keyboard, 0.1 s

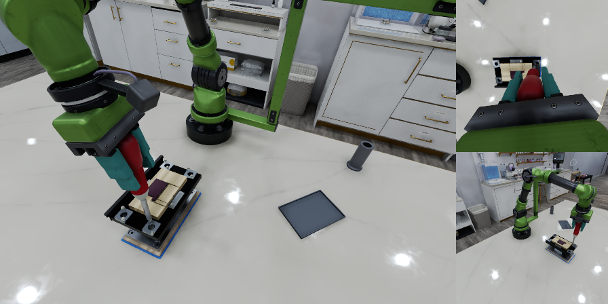R -127 263 240, 23 97 -4, -22 1 -97, 38. Camera 500, 4 67 74, 100 -6 0

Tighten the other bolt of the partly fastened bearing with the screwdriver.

> x38
